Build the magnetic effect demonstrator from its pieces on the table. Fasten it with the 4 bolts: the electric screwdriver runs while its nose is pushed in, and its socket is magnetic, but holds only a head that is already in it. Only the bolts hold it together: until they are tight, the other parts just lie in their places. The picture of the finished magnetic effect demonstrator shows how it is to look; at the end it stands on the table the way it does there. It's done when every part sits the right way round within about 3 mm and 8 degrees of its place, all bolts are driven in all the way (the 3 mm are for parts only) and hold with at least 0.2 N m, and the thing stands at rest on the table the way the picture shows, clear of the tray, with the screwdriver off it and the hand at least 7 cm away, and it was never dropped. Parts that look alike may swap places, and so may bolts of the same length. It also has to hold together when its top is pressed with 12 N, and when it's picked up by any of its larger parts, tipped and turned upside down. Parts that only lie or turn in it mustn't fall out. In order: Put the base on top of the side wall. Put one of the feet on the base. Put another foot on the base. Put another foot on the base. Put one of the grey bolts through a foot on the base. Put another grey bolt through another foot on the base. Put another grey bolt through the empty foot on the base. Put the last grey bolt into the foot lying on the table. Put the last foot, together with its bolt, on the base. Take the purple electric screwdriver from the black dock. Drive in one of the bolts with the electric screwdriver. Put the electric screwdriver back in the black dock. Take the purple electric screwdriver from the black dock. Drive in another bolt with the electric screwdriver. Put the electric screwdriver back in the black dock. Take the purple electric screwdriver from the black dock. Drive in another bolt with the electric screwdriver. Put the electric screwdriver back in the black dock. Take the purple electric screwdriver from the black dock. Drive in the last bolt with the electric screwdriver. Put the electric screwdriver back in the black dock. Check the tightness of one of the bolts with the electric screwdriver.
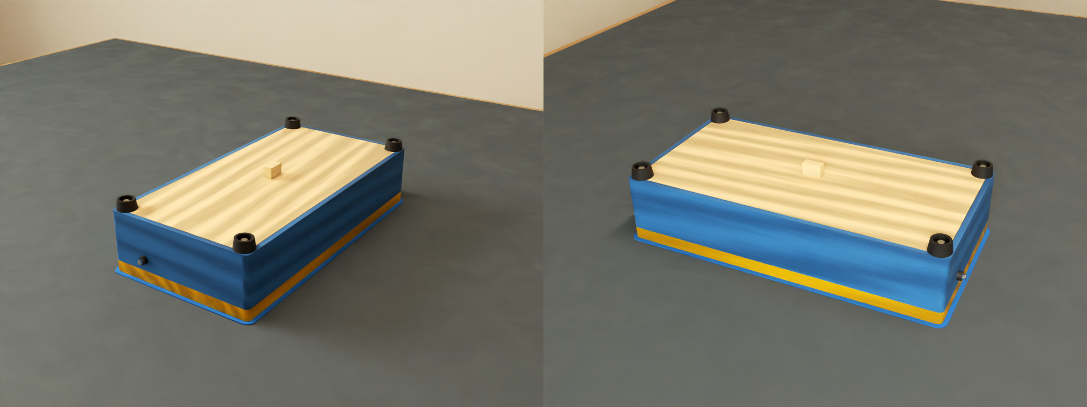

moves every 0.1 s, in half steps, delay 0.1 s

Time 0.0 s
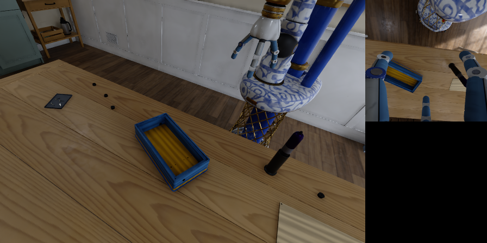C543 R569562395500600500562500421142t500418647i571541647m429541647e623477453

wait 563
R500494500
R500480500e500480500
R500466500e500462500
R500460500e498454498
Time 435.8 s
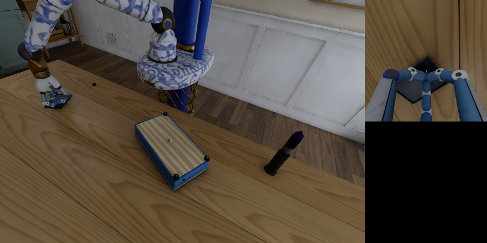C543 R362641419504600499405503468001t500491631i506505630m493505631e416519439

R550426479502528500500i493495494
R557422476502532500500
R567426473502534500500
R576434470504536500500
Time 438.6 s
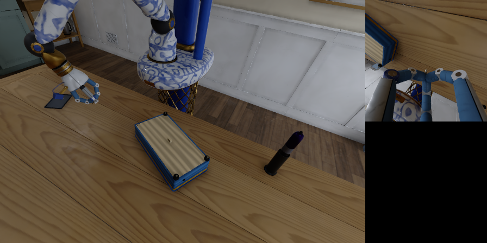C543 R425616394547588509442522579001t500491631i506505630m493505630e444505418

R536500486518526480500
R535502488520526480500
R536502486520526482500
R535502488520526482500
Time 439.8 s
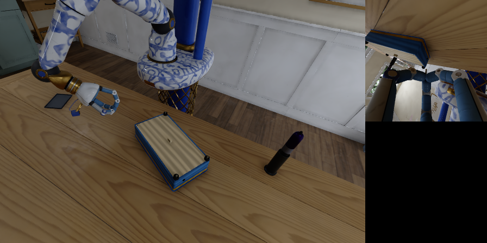C543 R448615384581559506498493600001t500491631i506504630m493505630e442517411

R535502490518522484500
R535502488518522482500
R536500486518522482500
R533502487518520482500
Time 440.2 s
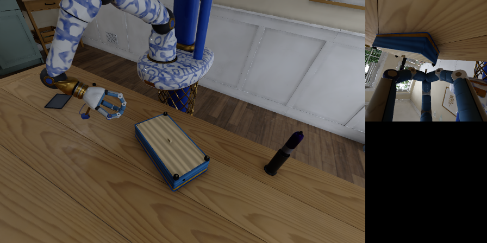C543 R456615381587549499512479597001t500491631i506504630m493505630e442520410

R533502487518520482500
R535502488518520480500
R535506490516518480500
R533510489516518480500
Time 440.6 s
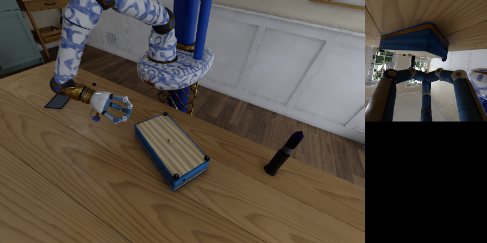C543 R464616378593536492522464591001t500491631i506504630m493505630e441525408

R529516489516516480500
R523522492514512481500
R513526495507508489500
R504524498
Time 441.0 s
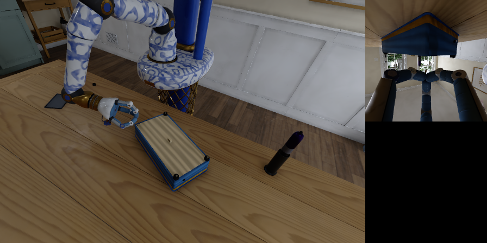C543 R470619376596524486525451584001t500491631i506504630m493505630e439532407

hold
R500504500
hold
hold
hold
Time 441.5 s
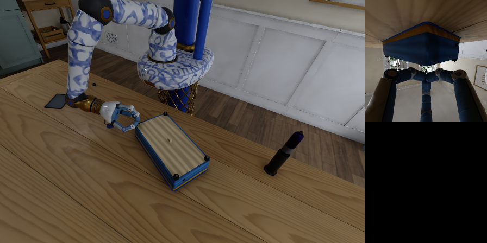C543 R470622376596524485525451584001t500491631i506504630m493505630e438534407

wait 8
Ri494495496
hold
hold
hold
Rm510494490
hold
hold
hold
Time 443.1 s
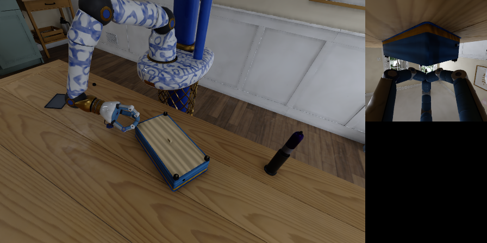C543 R470622376596524485525451584001t500491631i506504630m493505631e438534407

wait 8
Ri495494496
hold
hold
hold
hold
hold
hold
hold
Rt500506496
R500504502
